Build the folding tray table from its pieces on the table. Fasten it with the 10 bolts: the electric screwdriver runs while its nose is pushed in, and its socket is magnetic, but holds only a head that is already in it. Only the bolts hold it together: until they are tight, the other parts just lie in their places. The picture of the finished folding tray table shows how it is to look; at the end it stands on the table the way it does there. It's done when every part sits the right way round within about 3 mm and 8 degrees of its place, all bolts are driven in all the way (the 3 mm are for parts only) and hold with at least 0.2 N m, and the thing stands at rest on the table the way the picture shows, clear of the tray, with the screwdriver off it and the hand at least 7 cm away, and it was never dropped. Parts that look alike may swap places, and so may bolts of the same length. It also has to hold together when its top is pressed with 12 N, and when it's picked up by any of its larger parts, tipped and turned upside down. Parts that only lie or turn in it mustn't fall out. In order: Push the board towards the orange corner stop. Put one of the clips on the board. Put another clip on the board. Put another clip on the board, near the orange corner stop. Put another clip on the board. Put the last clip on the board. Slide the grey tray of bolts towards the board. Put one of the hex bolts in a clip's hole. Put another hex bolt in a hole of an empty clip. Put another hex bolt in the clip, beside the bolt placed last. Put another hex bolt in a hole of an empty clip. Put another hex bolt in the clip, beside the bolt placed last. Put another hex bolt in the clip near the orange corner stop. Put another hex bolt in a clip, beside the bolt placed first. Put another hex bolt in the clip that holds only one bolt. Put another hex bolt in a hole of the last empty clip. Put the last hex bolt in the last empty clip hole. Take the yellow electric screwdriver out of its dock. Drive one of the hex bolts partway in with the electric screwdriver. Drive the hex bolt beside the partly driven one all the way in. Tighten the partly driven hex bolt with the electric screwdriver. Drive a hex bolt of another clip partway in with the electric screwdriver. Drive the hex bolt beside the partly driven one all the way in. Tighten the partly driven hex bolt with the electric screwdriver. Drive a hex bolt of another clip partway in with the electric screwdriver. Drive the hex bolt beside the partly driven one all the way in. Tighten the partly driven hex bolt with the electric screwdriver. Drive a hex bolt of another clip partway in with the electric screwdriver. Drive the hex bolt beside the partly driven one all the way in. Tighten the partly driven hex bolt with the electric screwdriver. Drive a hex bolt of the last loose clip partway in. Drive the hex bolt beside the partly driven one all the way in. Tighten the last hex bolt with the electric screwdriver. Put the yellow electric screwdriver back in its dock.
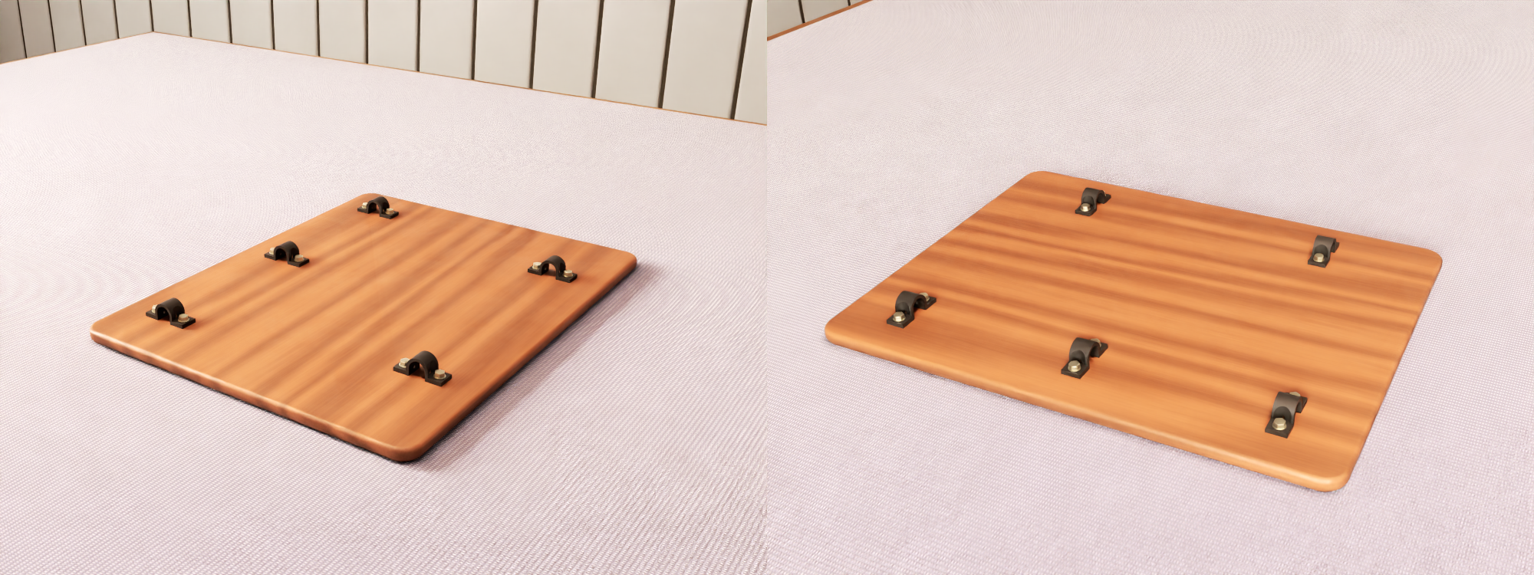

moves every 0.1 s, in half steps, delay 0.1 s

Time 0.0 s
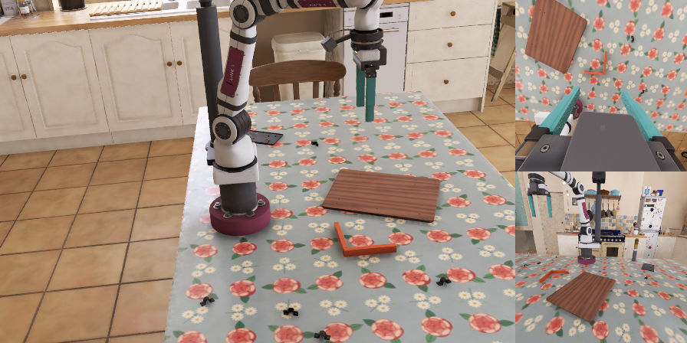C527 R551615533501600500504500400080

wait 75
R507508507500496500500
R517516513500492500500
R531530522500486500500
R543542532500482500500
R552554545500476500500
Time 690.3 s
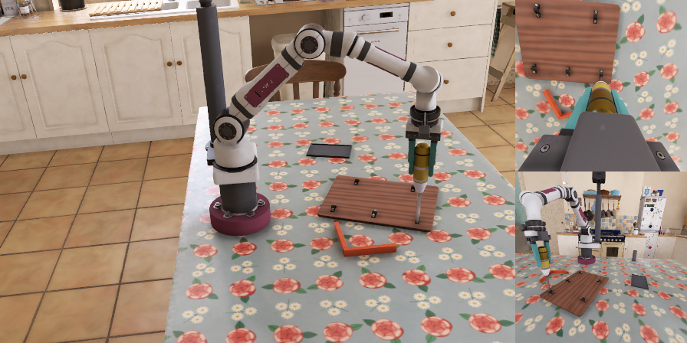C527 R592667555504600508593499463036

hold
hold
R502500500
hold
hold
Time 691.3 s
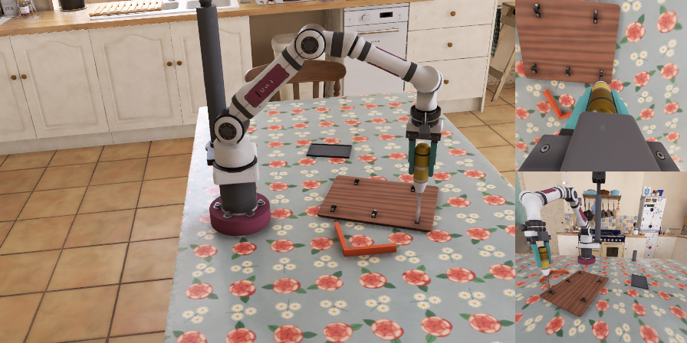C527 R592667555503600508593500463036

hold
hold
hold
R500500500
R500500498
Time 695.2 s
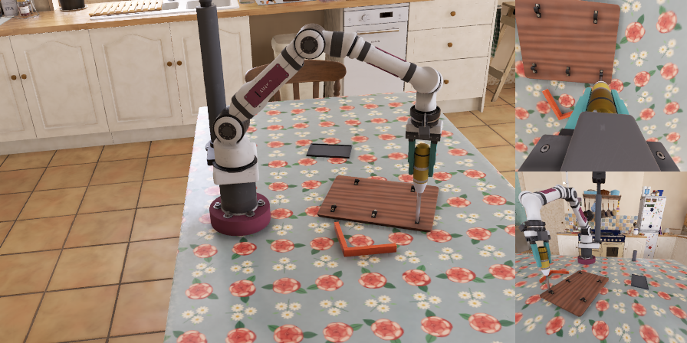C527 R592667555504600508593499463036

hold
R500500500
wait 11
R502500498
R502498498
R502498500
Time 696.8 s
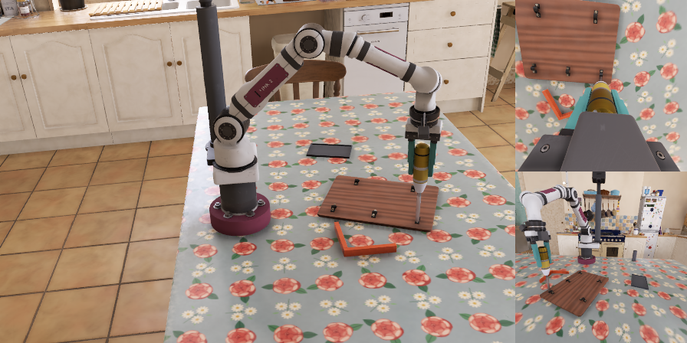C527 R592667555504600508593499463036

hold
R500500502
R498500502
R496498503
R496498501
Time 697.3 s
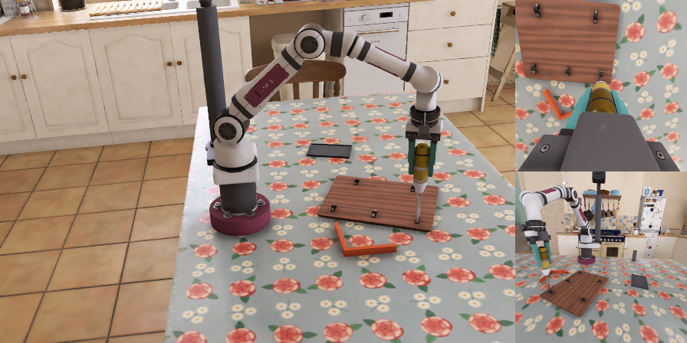C527 R592667555504600508593499463036

R498498498
R497500496
R499500496
R501500496
R502498498
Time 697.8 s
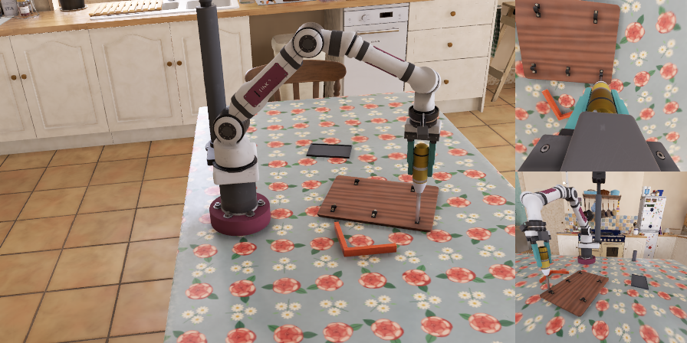C527 R592667555505600508593499463036

R502500500
hold
R500498500
hold
hold
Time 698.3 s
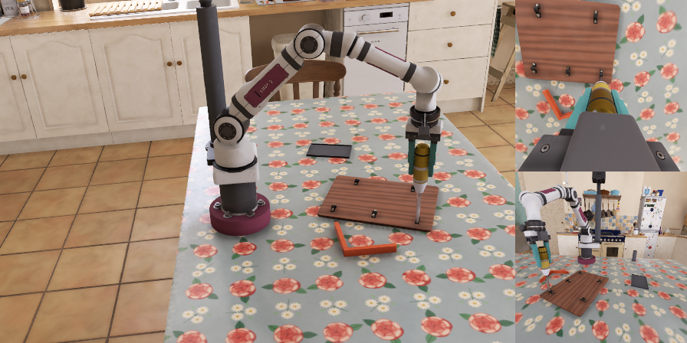C527 R592667555504600508593499463036

R500500500
hold
hold
hold
hold
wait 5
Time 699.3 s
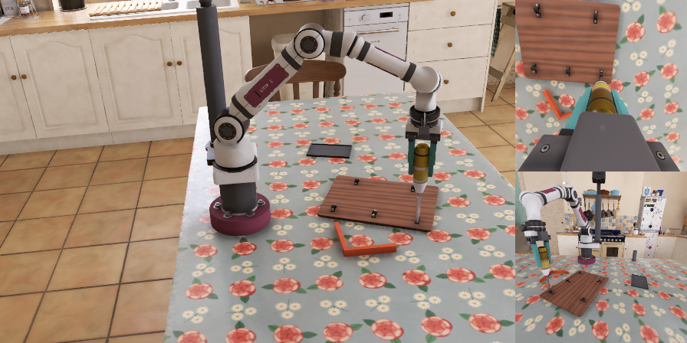C527 R592667555504600508593499463036

hold
hold
R500502500
R500504500
R500506498
R500508498
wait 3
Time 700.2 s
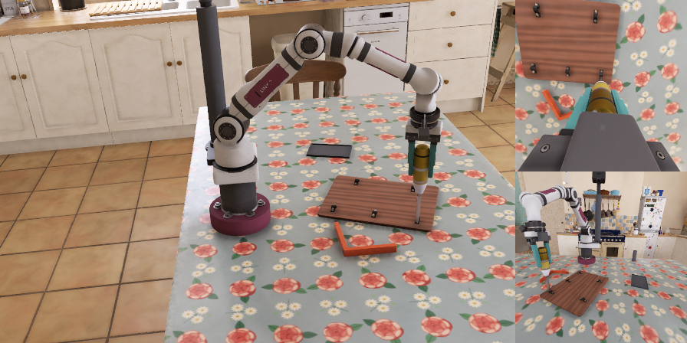C527 R592668555504600508593499463036

hold
hold
hold
hold
hold
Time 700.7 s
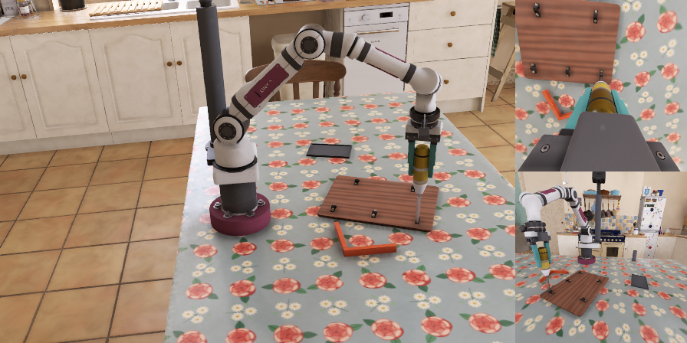C527 R592668555504600509593499463036

hold
hold
hold
R500502500
R500498500
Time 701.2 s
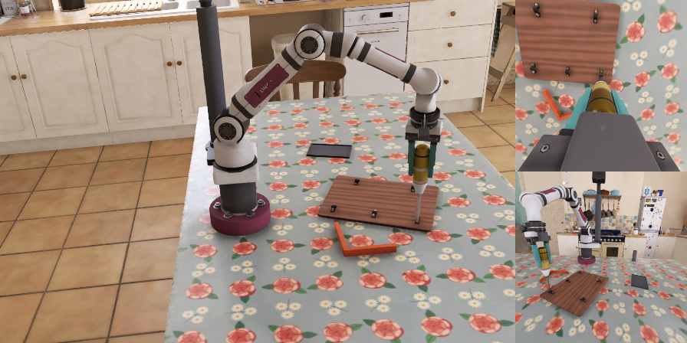C527 R592668555504600508593499463036

R500498500
hold
hold
hold
hold
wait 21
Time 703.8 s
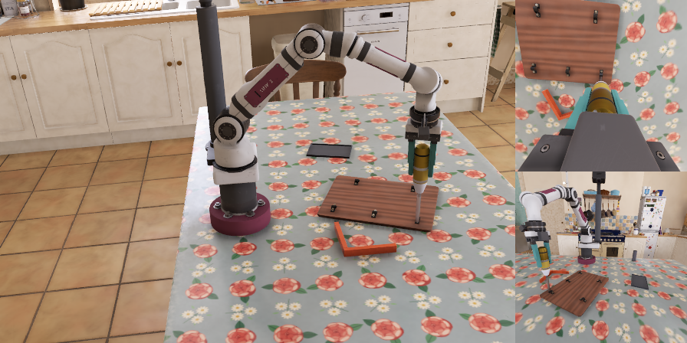C527 R592668555504600508593499463036

hold
hold
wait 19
R498500500
R489498504497500496500
R477498509494500493500
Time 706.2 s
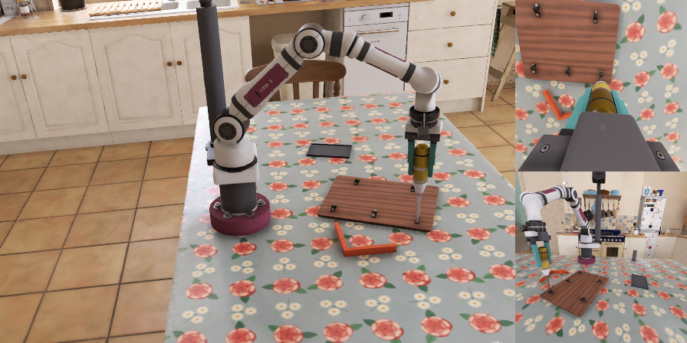C527 R591668555506600507593497463036

R468502513494500489500
R462502514493500487500
R460506514493500485500
R462508514493498485500
R466510513492498481500
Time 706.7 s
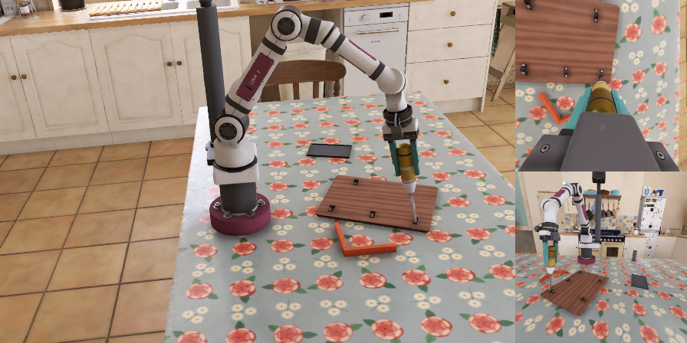C527 R584668558523597500590478463036

R470512512493500485500
R476510511495500487500
R483508508496500489500
R491504504496500493500
R498498500499500494500
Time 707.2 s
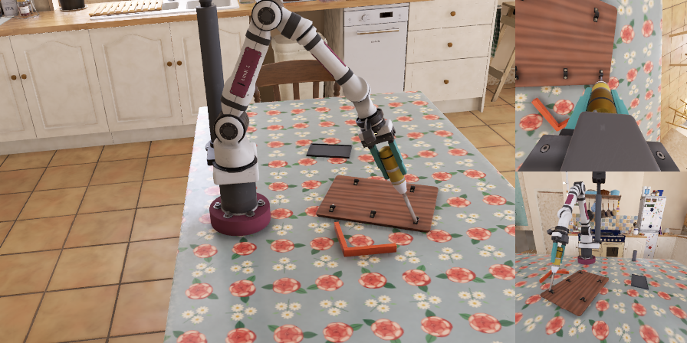C527 R577670560542590492584458465036

R502492500
R504488499
R504488499
R504488497500500502500
R507486496502500508500
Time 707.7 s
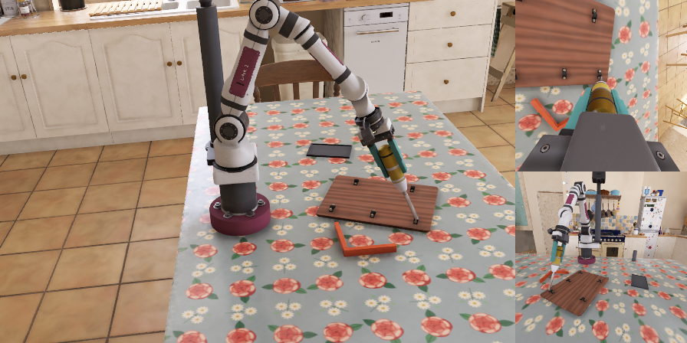C527 R578669560543590493584458466036

R516486497505500513500
R523488501508500521500
R527486505510500527500
R530486506512500528500
R532490506512500528500
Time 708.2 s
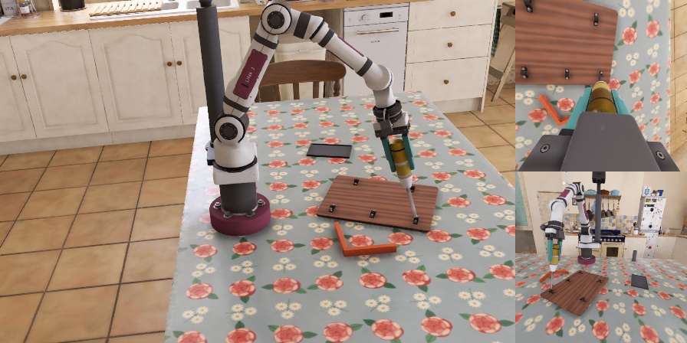C527 R583666560525597498590476464036

R530492506511500526500
R526494505510500520500
R517494505509500514500
R511494502504500509500
R504498501
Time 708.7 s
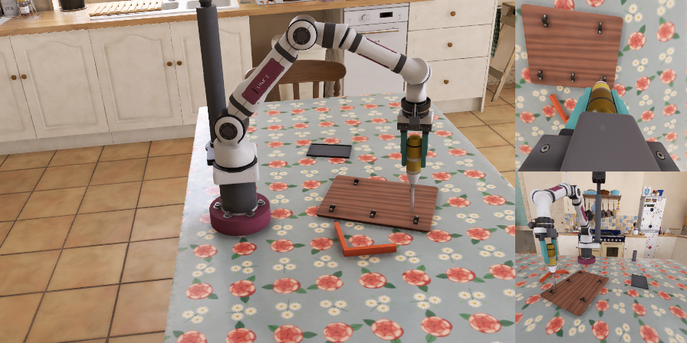C527 R589664562505600507593498463036

R502498500
hold
hold
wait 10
R502498498502500500500
R503500495504500499500
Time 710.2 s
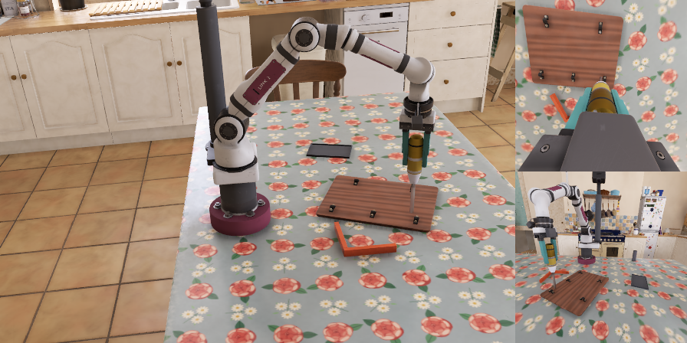C527 R590664562504600507593499463036

R504502491506500499500
R507502482510502498500
R508504478512502498500
R510504478512500498500
R509502482510500498500
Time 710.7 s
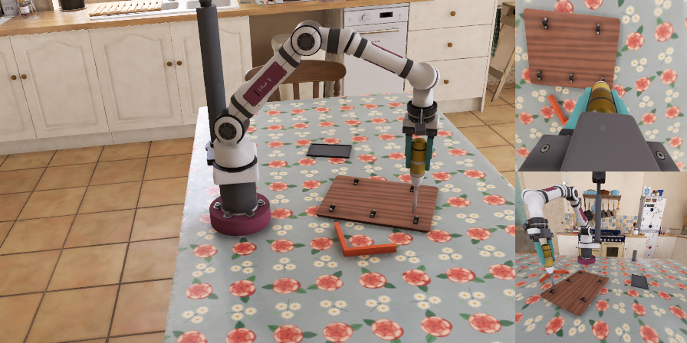C527 R592665558505599515593501462036

R505500487506500499500
R502500491504500499500
hold
hold
hold
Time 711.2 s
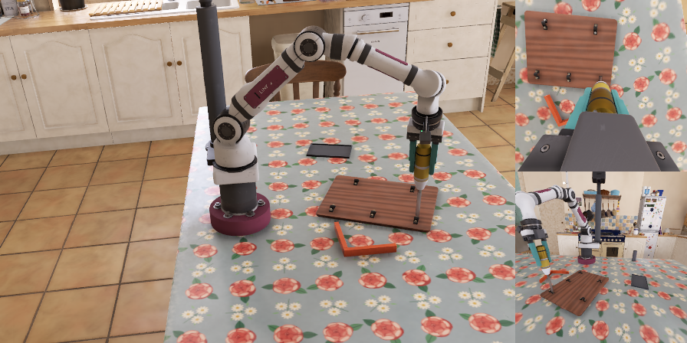C527 R593666555506598520593502462036

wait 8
R500500500
hold
R498500500
hold
R500500502
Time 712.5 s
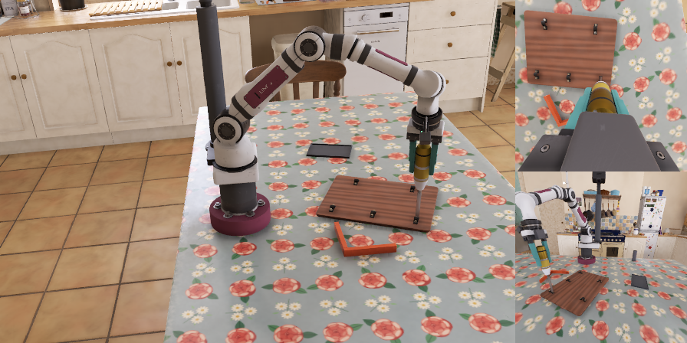C527 R593666555506598520593502462036

hold
R500500500
hold
R500500500
hold
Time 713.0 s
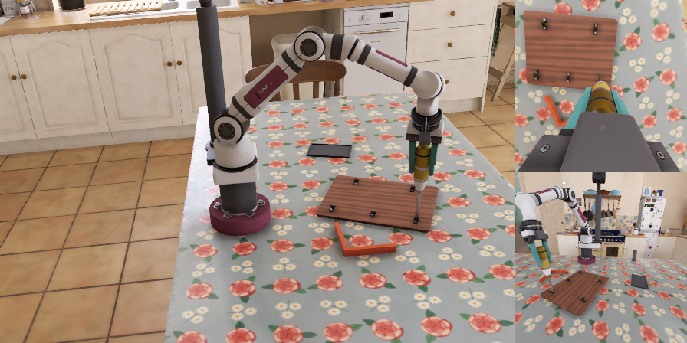C527 R593667556506598520593502462036

R498500500
hold
R500500500
hold
hold
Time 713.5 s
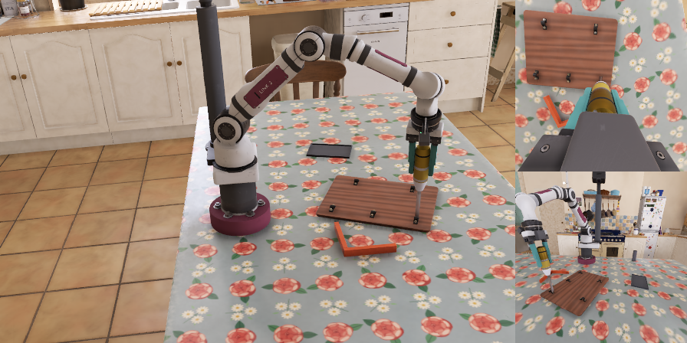C527 R592667556506598520593502462036

hold
hold
hold
R500498500
hold
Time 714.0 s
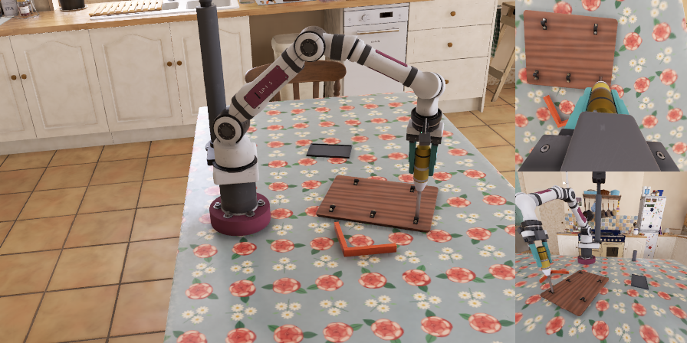C527 R593667556506598520593502462036

hold
hold
hold
hold
hold
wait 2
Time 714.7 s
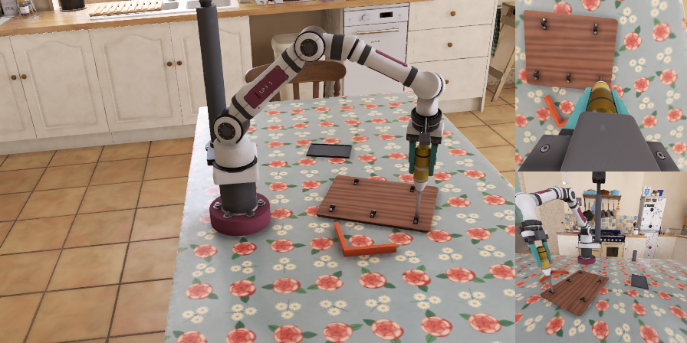C527 R593667556506598520593502462036

hold
hold
hold
hold
R498500502498500500500
R499500504
